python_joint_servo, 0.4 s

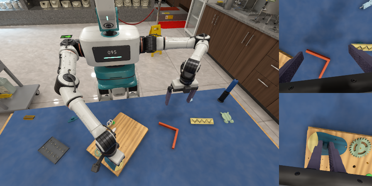R joints 90 -4 -122 37 -64 71 79, 601 -47 36, 1 -1 -100, -68 -74 0, 18. L joints 119 77 -113 119 -82 92 -140, 369 360 178, 0 0 -100, 1 100 0, 128. Torso joints 327. Base. Camera 802 39 768, -67 13 -73, 16 99 2
right.servo_j([1.576, -0.073, -2.136, 0.647, -1.111, 1.245, 1.385])
right.gripper.move(0.018)
left.servo_j([2.069, 1.353, -1.967, 2.079, -1.437, 1.599, -2.439])
left.gripper.move(0.128)
torso.move(0.327)
base.move(0.000, 0.000, 0.000)

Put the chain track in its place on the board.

right.servo_j([1.653, 0.014, -2.131, 0.819, -1.120, 1.232, 1.400])
left.servo_j([2.069, 1.351, -1.967, 2.082, -1.439, 1.601, -2.435])
